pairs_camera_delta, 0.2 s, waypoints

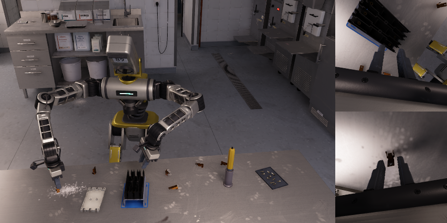R -535 354 1533, 0 87 49, -50 -43 75, 26. L -115 239 1458, -34 74 58, -41 -68 61, 26. Base. Camera 1864, 0 -87 -49

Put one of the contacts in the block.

R: position x=+0 y=+0 z=+0 rotation rx=-0.3 ry=+0.5 rz=-0.4 grip=+1 | L: position x=+20 y=-38 z=+3 rotation rx=-8.6 ry=+17.4 rz=+27.8 | base forward=+0 left=+0 turn_left=+0.0
